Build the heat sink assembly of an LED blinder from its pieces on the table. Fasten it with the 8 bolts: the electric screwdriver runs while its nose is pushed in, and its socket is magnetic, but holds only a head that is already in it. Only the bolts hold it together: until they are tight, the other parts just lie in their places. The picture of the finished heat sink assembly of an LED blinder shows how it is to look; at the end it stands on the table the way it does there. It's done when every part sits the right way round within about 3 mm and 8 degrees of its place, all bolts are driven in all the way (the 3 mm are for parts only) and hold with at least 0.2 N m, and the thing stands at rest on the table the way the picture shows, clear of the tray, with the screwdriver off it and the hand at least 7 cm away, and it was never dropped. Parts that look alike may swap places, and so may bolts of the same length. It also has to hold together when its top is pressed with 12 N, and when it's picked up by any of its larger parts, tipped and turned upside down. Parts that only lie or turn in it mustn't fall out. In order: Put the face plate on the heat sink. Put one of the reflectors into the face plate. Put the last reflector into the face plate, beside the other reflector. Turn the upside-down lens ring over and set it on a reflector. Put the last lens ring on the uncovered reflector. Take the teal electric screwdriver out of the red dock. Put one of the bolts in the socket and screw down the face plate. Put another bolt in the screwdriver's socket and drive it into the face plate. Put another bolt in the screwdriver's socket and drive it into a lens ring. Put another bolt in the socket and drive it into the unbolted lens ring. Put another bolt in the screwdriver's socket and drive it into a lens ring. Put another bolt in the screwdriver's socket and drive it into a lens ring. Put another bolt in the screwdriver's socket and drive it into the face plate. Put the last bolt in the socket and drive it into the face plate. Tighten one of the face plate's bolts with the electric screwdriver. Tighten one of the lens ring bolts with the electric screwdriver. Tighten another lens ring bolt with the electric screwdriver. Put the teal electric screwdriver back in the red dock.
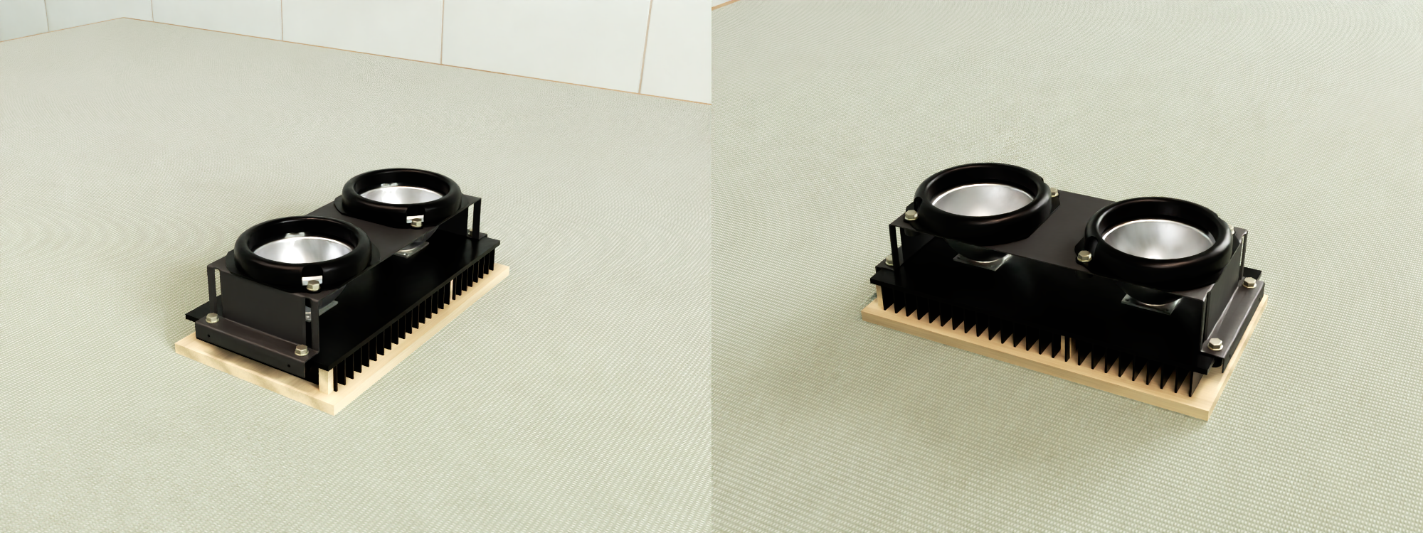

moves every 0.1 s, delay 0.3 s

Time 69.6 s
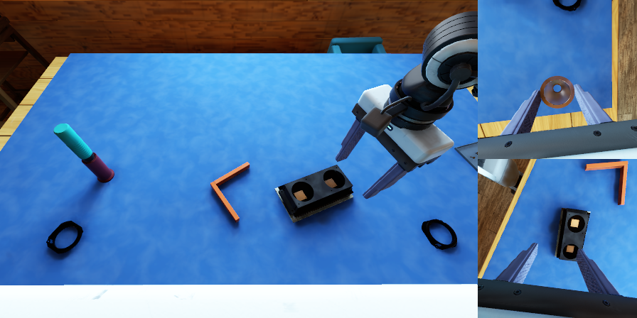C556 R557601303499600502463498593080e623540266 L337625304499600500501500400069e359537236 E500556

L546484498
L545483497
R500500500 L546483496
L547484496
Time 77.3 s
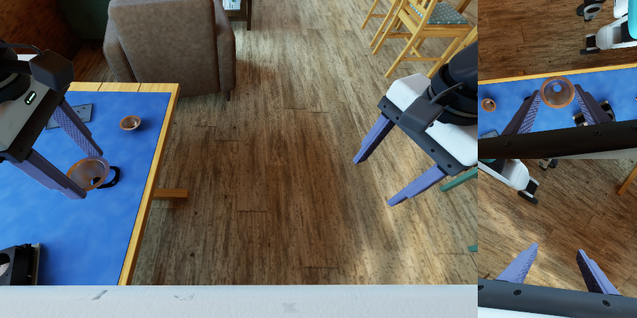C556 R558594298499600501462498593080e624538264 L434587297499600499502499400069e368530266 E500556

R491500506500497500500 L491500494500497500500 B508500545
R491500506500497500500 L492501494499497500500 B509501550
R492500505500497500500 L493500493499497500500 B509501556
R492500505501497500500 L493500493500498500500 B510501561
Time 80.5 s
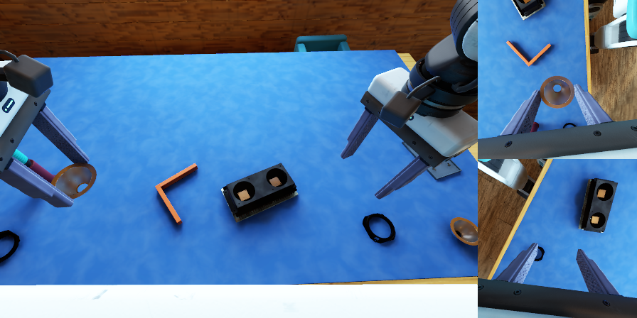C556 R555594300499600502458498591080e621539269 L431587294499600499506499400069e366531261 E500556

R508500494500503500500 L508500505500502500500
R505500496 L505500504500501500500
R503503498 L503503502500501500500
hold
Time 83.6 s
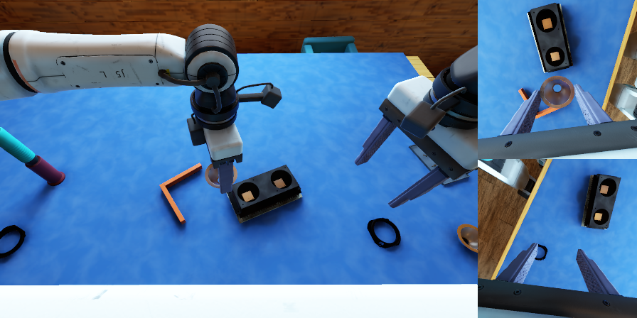C556 R560595297500600502463498593080e624539264 L491613312497600498532499405069e414540302 E500556

L510529503501498499500
L503524501
L501516500
L500508501
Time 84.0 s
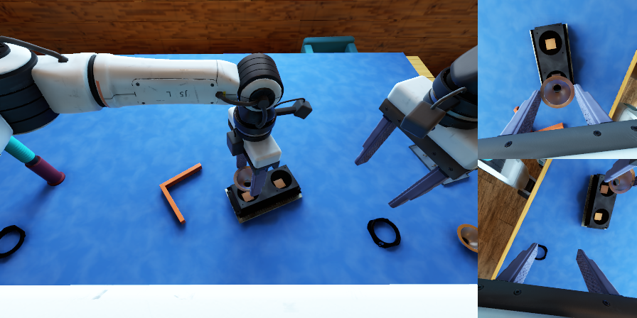C556 R560595297500600502463498593080e624539264 L504624314497600499539500408069e430546304 E500556

hold
hold
hold
hold
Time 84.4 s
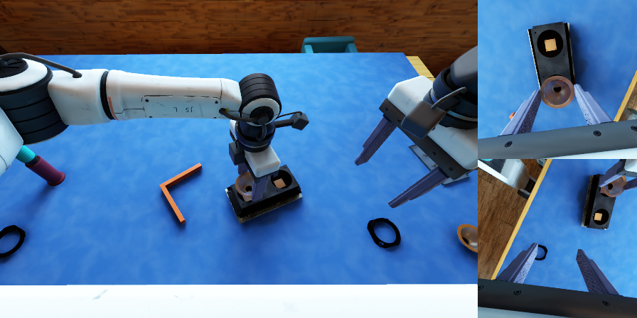C556 R560595297500600502463498593080e624539263 L505630315498600499539500408069e431550303 E500556

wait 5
L500501500
L500506500
L500511500
L501516501
L501518501
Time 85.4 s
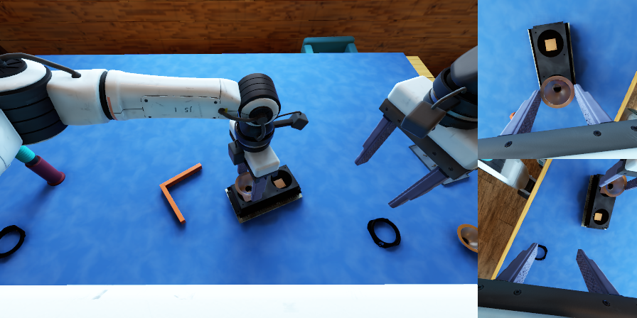C556 R560595297500600502463498593080e624539263 L505630315498600499539500408069e431550303 E500556

L501515500
L500510500
L499506501
L499504501
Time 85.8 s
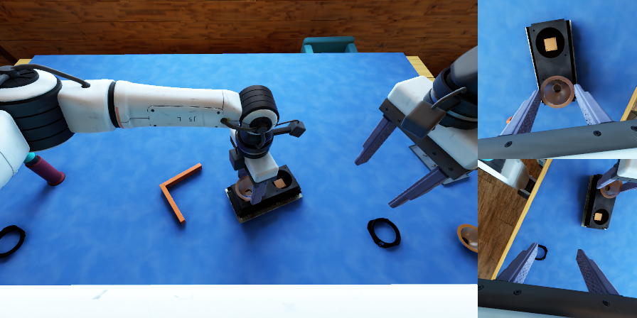C556 R560595297500600502463498593080e624539263 L505638315498600499539500408069e432554303 E500556

hold
L500501500
hold
hold
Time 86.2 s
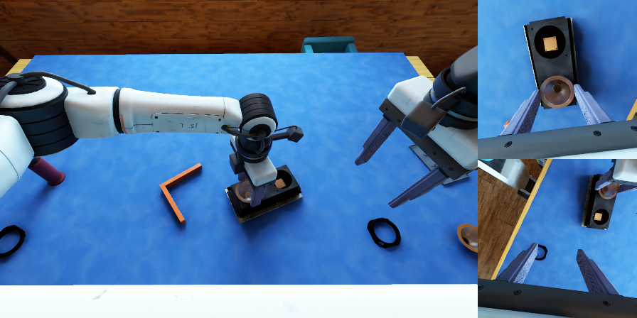C556 R560595297500600502463498593080e624539263 L505640315498600499539500408069e432555302 E500556

hold
L500500500500500500508
hold
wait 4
L500498500
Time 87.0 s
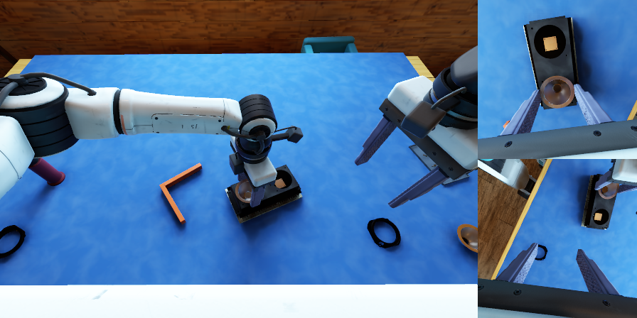C556 R560595297500600502463498593080e624539263 L505640315498600499539500408073e432555302 E500556

L500492500
L499484500
L500474500
L501471500
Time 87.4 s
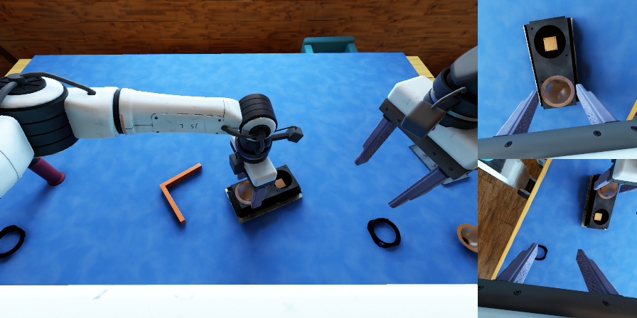C556 R560595297500600502463498593080e624539263 L505640315498600499539500408077e432555302 E500556

L500477500
L500486500499500500500
hold
hold
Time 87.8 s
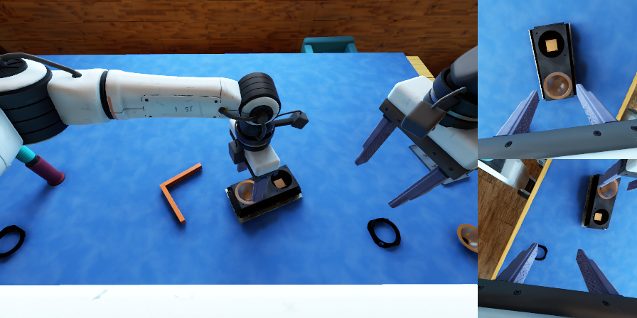C556 R560595297500600502463498593080e624539263 L505629315498600500539500408077e431550304 E500556

hold
hold
hold
hold
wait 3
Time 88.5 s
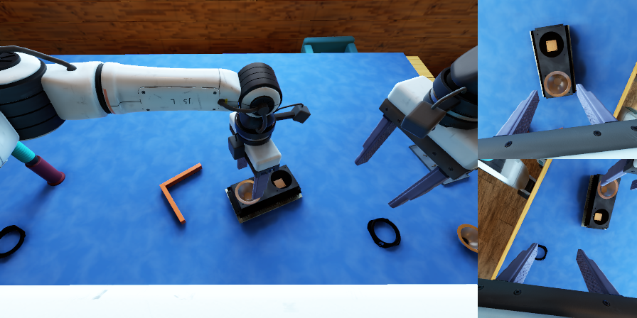C556 R560595297500600502463498593080e624539263 L505627315498600499539499408077e431548304 E500556

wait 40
R502500499500501500500 L499498500
R507501499500503500500 L499495500
R515505498500506500504 L500491500
R526511497500511500500 L501487500
R535516495500514500500 L500485500
R541519494500516500500 L500488500
R545520494500518500503 L500493500
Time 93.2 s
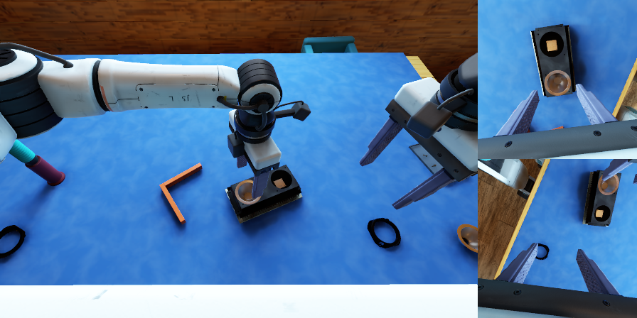C556 R563596296500600502468498595080e626539260 L505624315499600499539499408077e430547304 E500556

R546520494500519500500 L500497499
R546521494500518500500
R545521494500518500500 L500500500
R545521495500518500500
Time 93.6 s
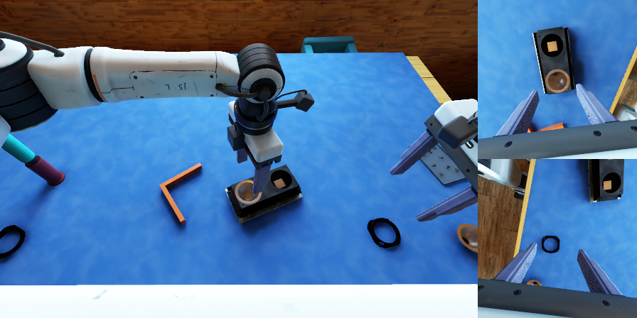C556 R580604294500600502492498600084e632538242 L505619316499600499539499408077e430545304 E500556

R545521495500518500505
R546521495500519499503
R546520496501519499500
R545519496501518499500
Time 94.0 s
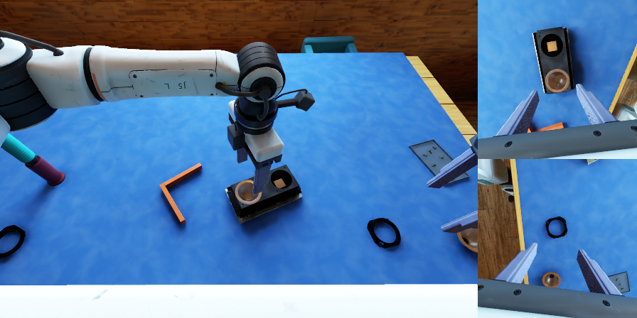C556 R599613291500600501520499598083e634534227 L505619315499600499539499408077e430544304 E500556

R546519495500518500500
R545519495500518500500
R542518496500516499500e500503499
R534515496500513499505 Le500497500
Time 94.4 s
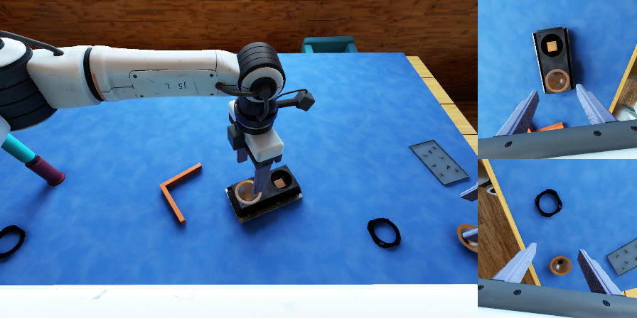C556 R619622289500600502546498589086e634532220 L505619315499600499539499408077e430544304 E500556

R524510497500509500500
R515506498501506499500
R506504499
R501501500500500499497
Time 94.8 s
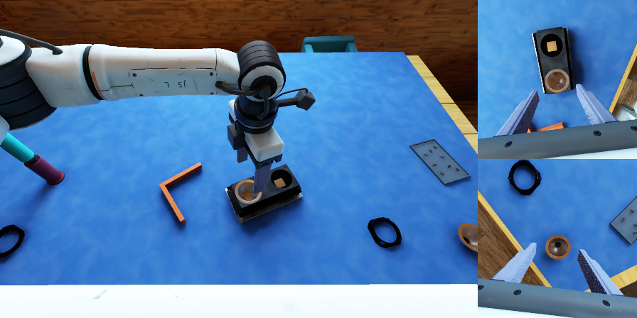C556 R637629287500600501567499575086e633532220 L505619315498600498539499408077e430544304 E500556

hold
R500499500500500500500
hold
R500500500
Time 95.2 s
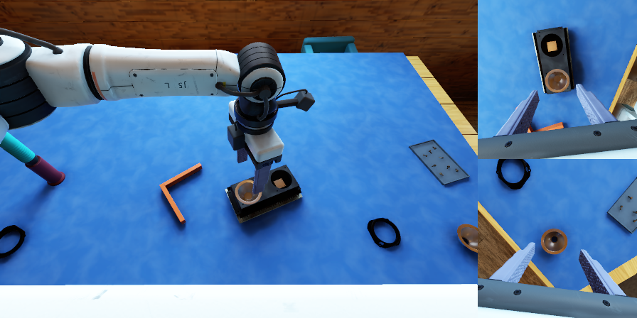C556 R640632287501600501570498571091e634532221 L505619315498600499539499408077e430544304 E500556

hold
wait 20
R499502500
R498507499
R497514498
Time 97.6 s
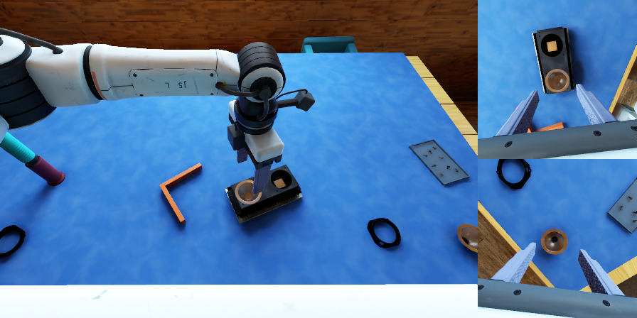C556 R640632287501600501570498571088e634532220 L505619315498600499539499408077e430544304 E500556

R497524497
R497529497500500501500
R498526498
R500519499
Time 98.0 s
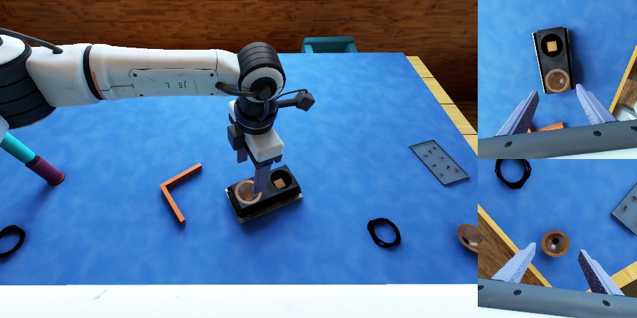C556 R639636286501600501570498571088e634532221 L505619315498600499539499408077e430544304 E500556

R500512500
R501507499
hold
hold
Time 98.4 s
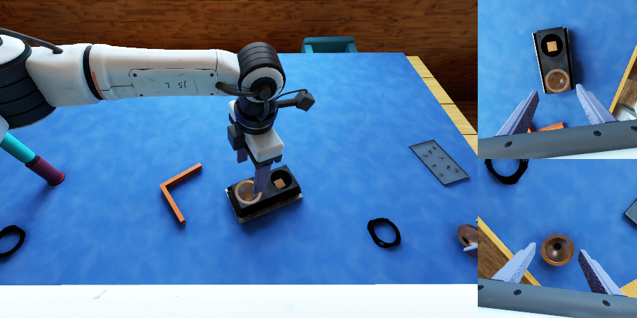C556 R639646285500600501570499571088e634535225 L505619315498600499539499408077e430544304 E500556

R500500501500500500497
hold
hold
R500499500500500500497
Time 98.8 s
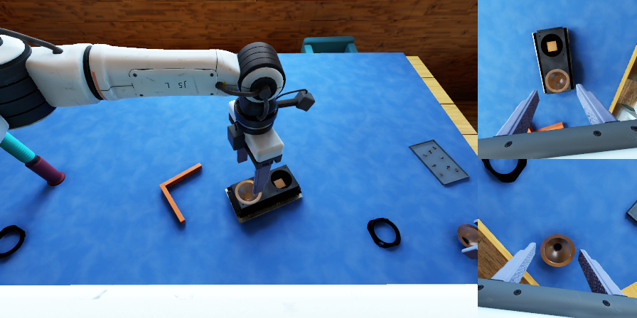C556 R639648285500600501570499571088e634535226 L505619315498600499539499408077e430544304 E500556

hold
R500500500500500500497
hold
R500500500500500500497
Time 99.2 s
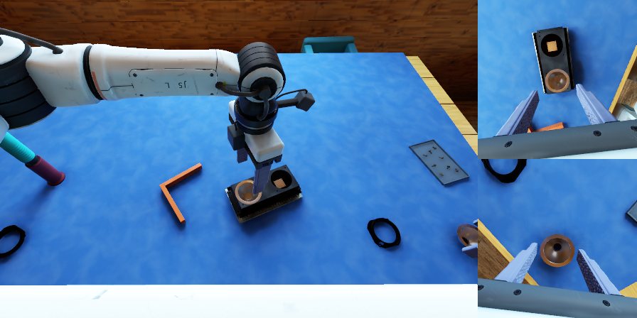C556 R639648285500600501570499571082e634536226 L505619315498600499539499408077e430544304 E500556

hold
R500500500500500500497
hold
R500500500500500500497
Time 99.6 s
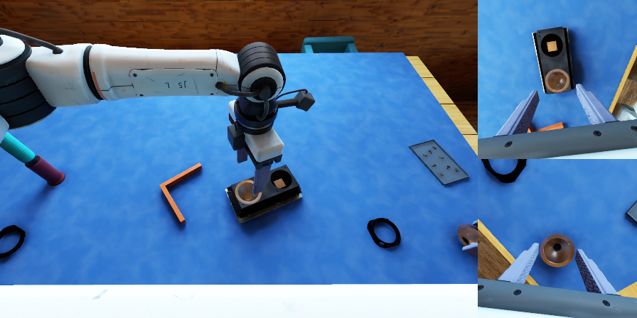C556 R639648285500600501570499571076e634536226 L505619315498600499539499408077e430544304 E500556

hold
R500500500500500499497
hold
R500500500500500500497
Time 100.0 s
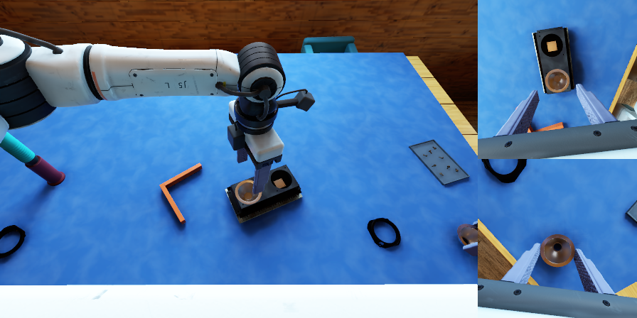C556 R639648285500600501570499571070e634536226 L505619315498600499539499408077e430544304 E500556

hold
hold
hold
hold
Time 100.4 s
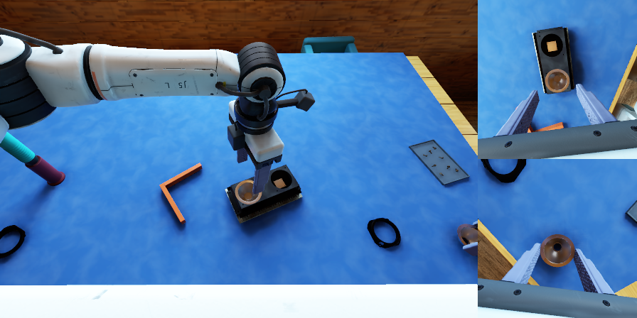C556 R639648285501600501570499571070e634536226 L505619315498600499539499408077e430544304 E500556

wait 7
R500495500 L496500500
R500489500 L490500499
R500477500 L478500498
R500467500e499494484 L467500497
R496462501500499500500 L460500496
R490463503500497500500 L456501495
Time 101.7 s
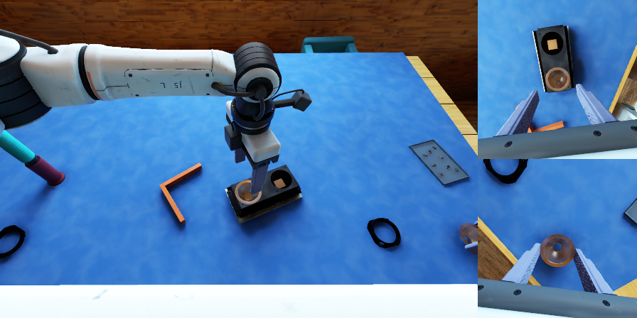C556 R639645286501600501570499571070e634535225 L503619315498600499539499408077e428544304 E500556

R481471507500494500500 L454501495
R470481510499491500500 L453501494e458495482
R461489513499489501500e501506510 L452501494
R456494515500488501500 L451502493e458496475
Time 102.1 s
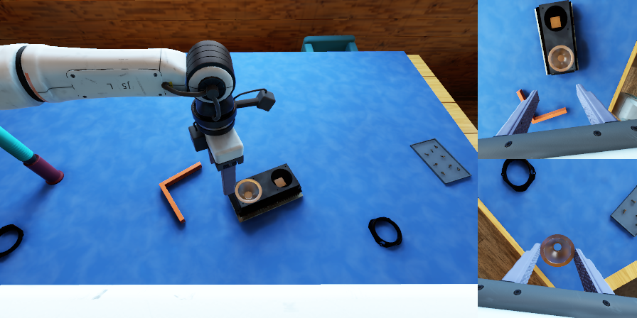C556 R636627287501600502568498573070e633530218 L484618314499600499539500408077e407542299 E500556

R453497515500486500500 L451502492
R453497516500486500500 L452500493
R452500515499486501500 L456502493
R452498516500486501500 L462500495
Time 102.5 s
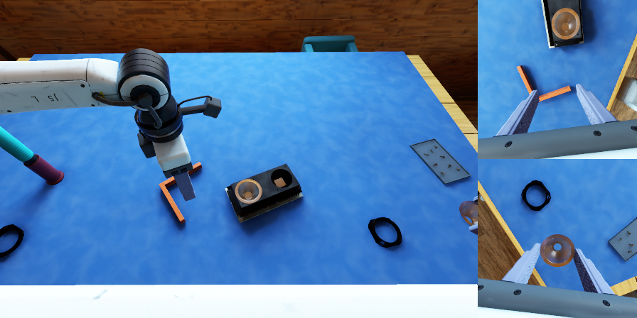C556 R621623291500600501556499583070e634532222 L465619311499600499539499408077e392542291 E500556

R452498516500487500500e495511533 L472500496
R453497515500487500500 L481500498
R454497516500486500500 L489501499
R453499516500486501500
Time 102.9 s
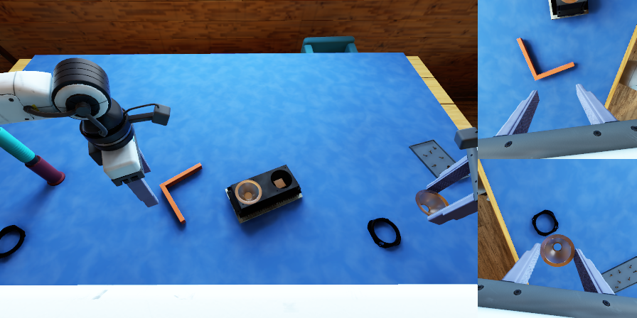C556 R598623299500600501535499594070e633539238 L444620308499600499539499408077e376541276 E500556

R454497517500486501500 L500500500
R454495517500486500500
R453496516500486500500
R452497515500487501500e475505540
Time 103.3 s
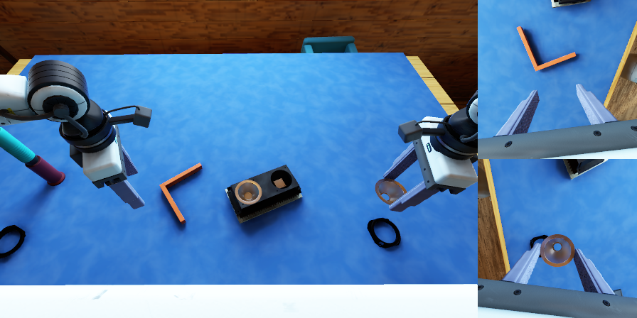C556 R580622305500600501517499599070e629543251 L440620308499600498539499408077e374541274 E500556

R453498515500487501500
R454498515501486500500
R453499515501486500500
R452499515500486501500
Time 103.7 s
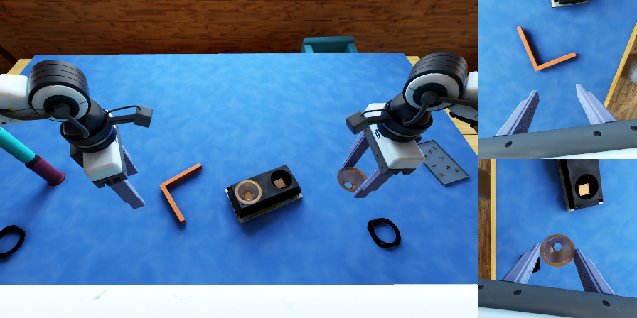C556 R560620312499600500496500600070e620547269 L441620308499600498539499408077e374541274 E500556

R454500515500487501500
R458503514501488500500
R471512510501491500500
R485523505
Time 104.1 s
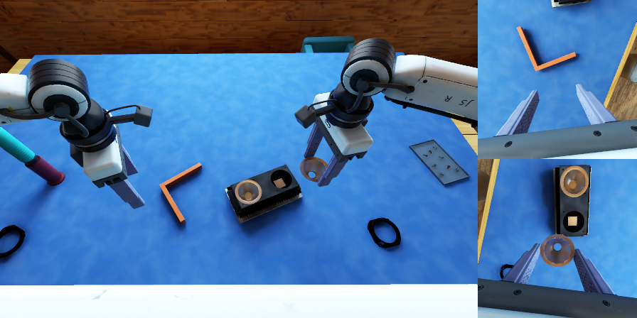C556 R540619319499600500475500597070e605549285 L441620308499600498539499408077e374541275 E500556

R496525501500499501500
R500519499
R501511500
hold
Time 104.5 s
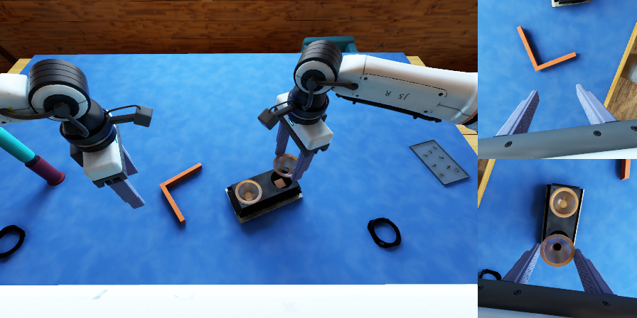C556 R527625324500600500463500593070e593553292 L441620308499600498539499408077e374541274 E500556

hold
hold
hold
hold
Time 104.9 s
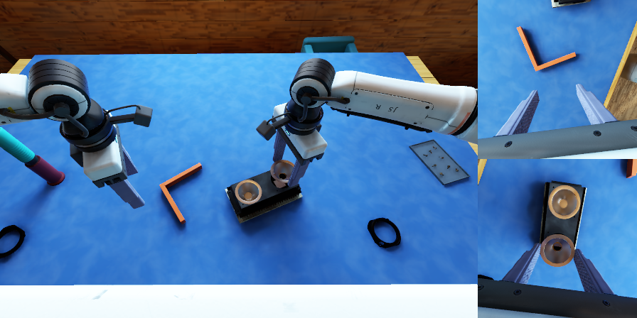C556 R527630324499600500462499593070e593555292 L441620308499600498539499408077e374541274 E500556

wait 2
R500501500
R500505500
R499510500
R499514501500499500500
R500517500
R500514499
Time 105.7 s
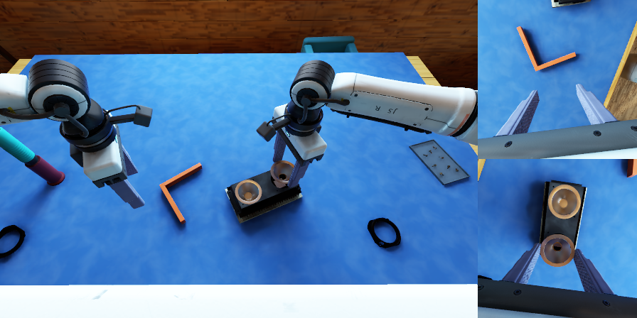C556 R527632324499600500462499593070e593556292 L441620308499600498539499408077e374541274 E500556

R500510499
R500507500
R501505501
hold
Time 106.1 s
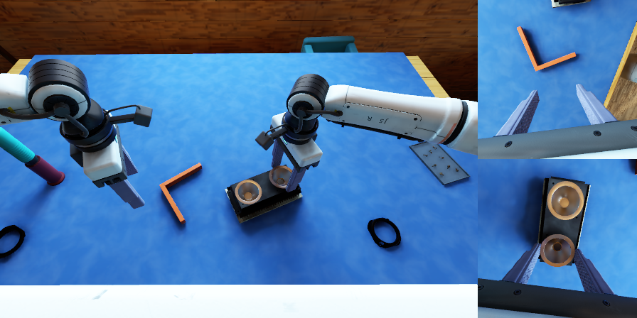C556 R527638324499600500462499592070e592559291 L441620308499600498539499408077e374541274 E500556

hold
hold
hold
hold
R500500500500500500508
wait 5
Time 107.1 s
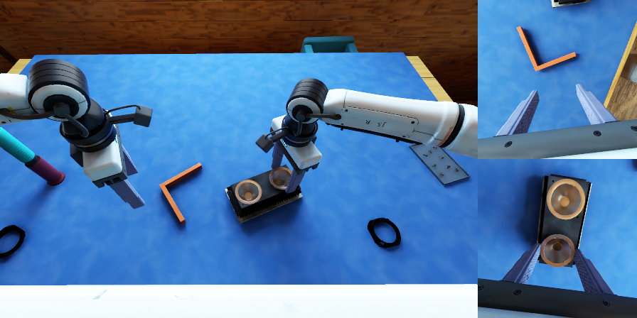C556 R527640324499600500462499592070e592559291 L441620308499600498539499408077e374541274 E500556

R500498500
R500493500
R500485501
R500476501
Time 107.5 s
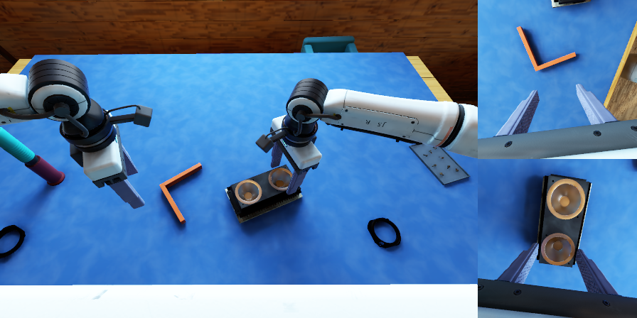C556 R527640324499600500462499592078e592559291 L441620308499600498539499408077e374541274 E500556

R500471500
R500476500
R500485500
hold
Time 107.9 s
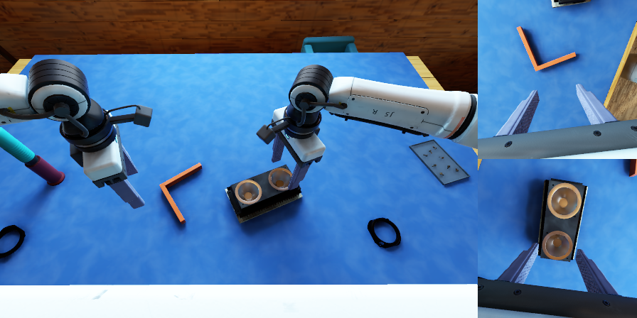C556 R527630324499600501462499592078e593555292 L441620308499600498539499408077e374541274 E500556

R500498500
hold
R500500500
hold
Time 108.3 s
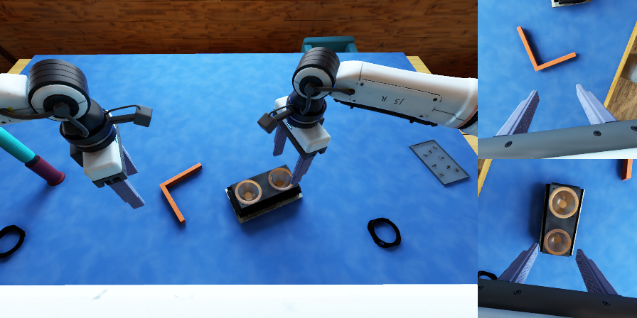C556 R527626324499600500462499592078e593553292 L441620308499600498539499408077e374541274 E500556

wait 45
R500497500 L494501499501499500500
R500494500 L487501498501497500505
R500489500 L477504494500495500500
R499485501 L467507492500493500503
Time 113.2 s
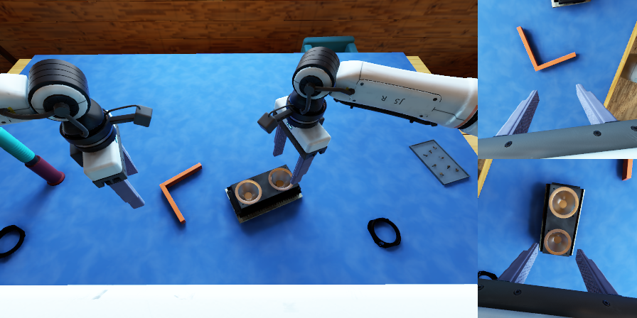C556 R527626324499600500462499592078e593553292 L440620308499600499539499408077e374541274 E500556

R499486501 L458509490500490500500
R499490500 L453509488500489500500
R500495500 L451510487500489500500
L451510488500489500500
